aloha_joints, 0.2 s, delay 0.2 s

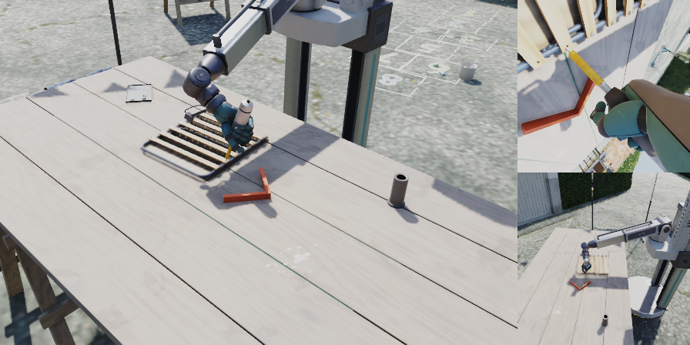R joints -14 76 232 54 -79 160, 716 352 111, 44 81 -40, -85 23 -47, 0, tips 34 65 102, 19 31 74, 6 28 74, -8 26 69, -21 27 69. Torso joints 691. Base. Camera 1573 1208 853, -61 -56 -56, -68 73 1
[-0.253, 1.320, 0.232, 0.946, -1.375, 2.794, 0.00, 0.034, 0.065, 0.102, 0.019, 0.031, 0.074, 0.006, 0.028, 0.074, -0.008, 0.026, 0.069, -0.021, 0.027, 0.069, 0.691, 0.000, 0.000, 0.000]

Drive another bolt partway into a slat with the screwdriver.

[-0.224, 1.306, 0.232, 1.032, -1.408, 2.751, 0.00, 0.031, 0.069, 0.100, 0.021, 0.030, 0.064, 0.006, 0.029, 0.073, -0.008, 0.029, 0.053, -0.017, 0.028, 0.049, 0.691, 0.000, 0.000, 0.000]
